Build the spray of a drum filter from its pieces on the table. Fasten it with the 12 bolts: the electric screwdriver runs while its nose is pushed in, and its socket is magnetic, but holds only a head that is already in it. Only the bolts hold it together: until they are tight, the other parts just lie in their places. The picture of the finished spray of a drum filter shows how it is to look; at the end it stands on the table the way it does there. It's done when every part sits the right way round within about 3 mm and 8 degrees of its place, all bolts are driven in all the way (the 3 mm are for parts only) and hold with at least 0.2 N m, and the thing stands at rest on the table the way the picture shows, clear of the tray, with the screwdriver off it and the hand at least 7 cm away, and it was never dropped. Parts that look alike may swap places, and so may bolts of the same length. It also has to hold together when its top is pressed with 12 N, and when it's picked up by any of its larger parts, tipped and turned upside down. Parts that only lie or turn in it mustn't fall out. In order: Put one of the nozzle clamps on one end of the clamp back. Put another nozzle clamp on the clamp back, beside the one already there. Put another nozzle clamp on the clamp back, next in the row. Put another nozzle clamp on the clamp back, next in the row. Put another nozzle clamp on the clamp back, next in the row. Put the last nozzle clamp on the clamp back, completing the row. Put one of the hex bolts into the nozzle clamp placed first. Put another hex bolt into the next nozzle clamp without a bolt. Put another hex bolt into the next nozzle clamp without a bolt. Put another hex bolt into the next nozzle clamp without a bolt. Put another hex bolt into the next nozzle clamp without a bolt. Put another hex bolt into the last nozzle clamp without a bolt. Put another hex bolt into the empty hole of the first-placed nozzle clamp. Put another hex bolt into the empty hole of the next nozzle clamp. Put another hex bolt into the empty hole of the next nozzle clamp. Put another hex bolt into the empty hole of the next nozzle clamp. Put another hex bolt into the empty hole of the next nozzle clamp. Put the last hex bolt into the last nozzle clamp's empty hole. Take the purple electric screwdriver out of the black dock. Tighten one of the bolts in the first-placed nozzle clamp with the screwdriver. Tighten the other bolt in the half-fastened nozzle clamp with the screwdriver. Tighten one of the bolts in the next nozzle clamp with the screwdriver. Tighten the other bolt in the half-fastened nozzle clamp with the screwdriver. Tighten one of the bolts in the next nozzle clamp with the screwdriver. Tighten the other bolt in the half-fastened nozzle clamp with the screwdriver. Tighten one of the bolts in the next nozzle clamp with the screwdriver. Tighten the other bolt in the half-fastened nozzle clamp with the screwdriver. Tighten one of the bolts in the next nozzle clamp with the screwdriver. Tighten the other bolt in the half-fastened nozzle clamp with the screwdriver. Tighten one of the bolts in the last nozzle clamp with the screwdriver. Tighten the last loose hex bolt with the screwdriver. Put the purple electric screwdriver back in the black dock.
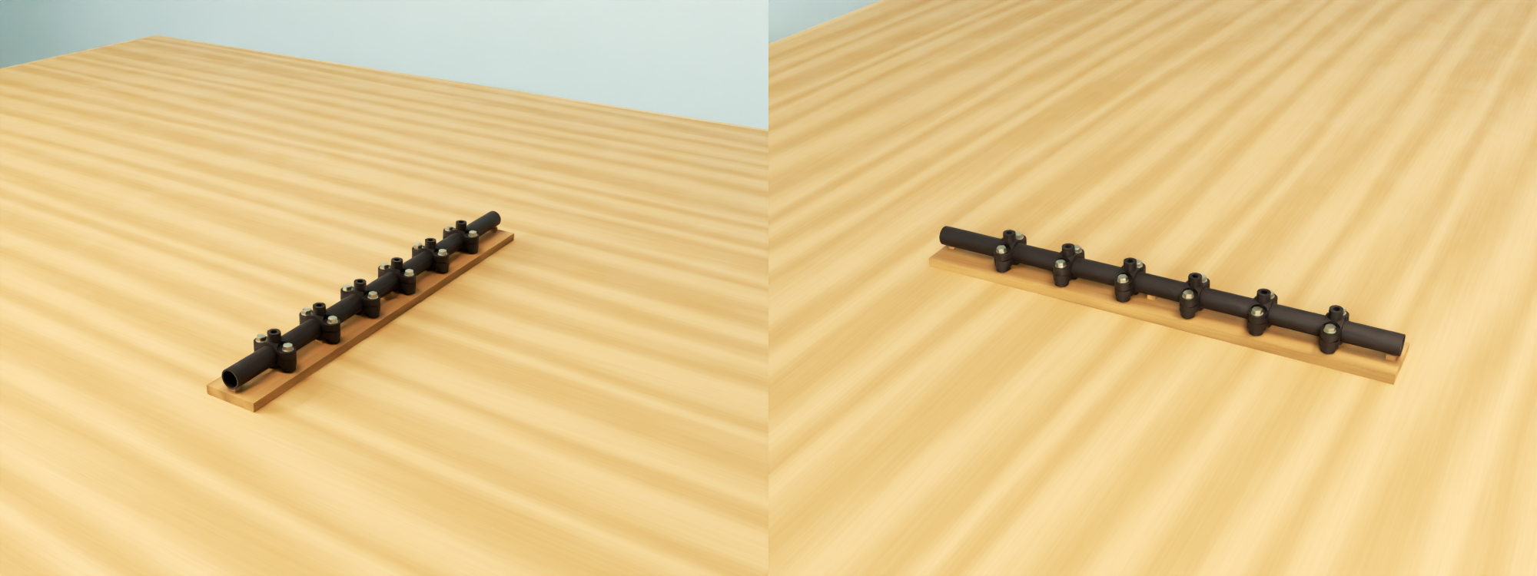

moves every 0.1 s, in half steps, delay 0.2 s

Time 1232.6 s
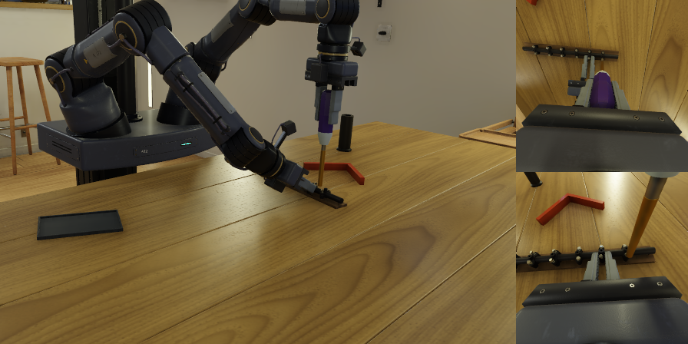C518 R538598524567553552560501420011e445511508 L542556513499600500561501420031e503495581

hold
hold
hold
hold
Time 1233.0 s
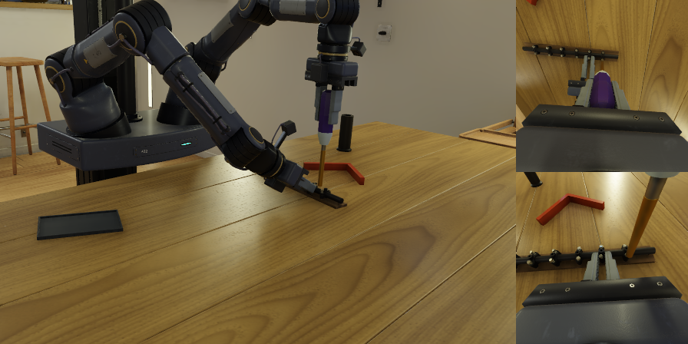C518 R538598524567553552560501420011e445511508 L542556513499600500561501420031e503495581

hold
hold
hold
hold
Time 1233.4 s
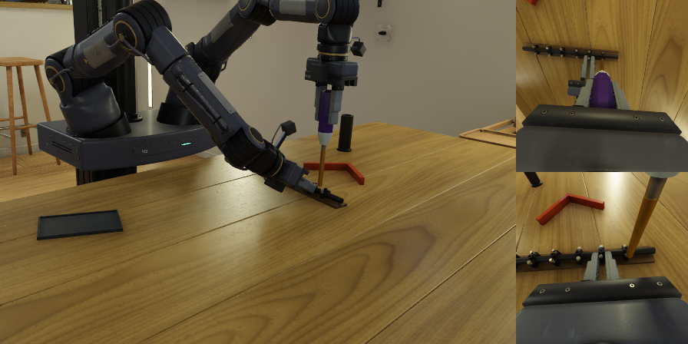C518 R538598524567553552560501420011e445511508 L542556513499600500561501420031e503495581

hold
hold
hold
hold
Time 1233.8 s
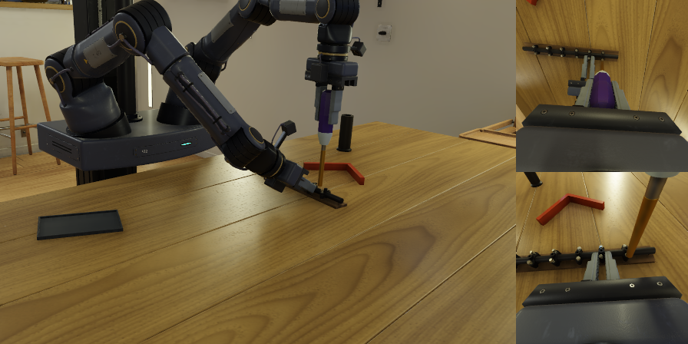C518 R538598524567553552560501420011e445511508 L542556513499600500561501420031e503495581

hold
hold
hold
hold
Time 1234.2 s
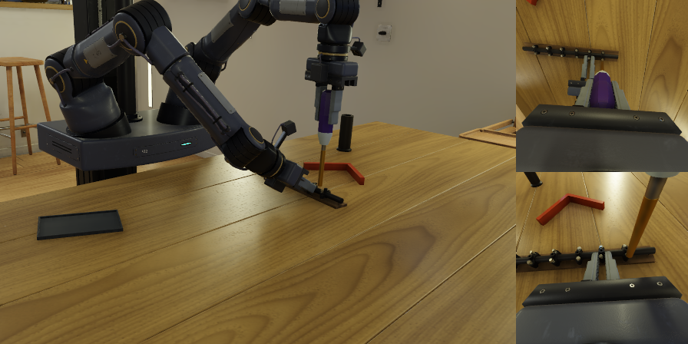C518 R538598524567553552560501420011e445511508 L542556513499600500561501420031e503495581

hold
hold
hold
hold
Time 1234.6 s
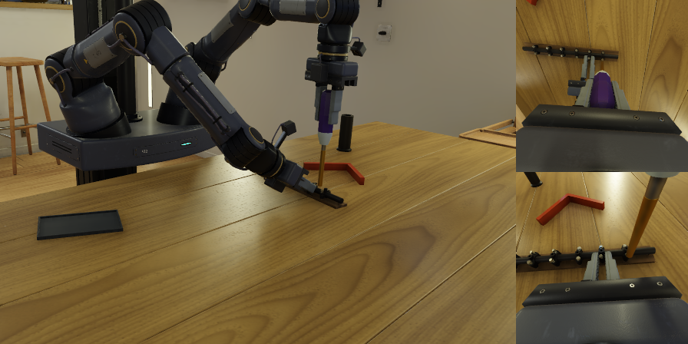C518 R538598524567553552560501420011e445511508 L542556513499600500561501420031e503495581

hold
hold
hold
hold
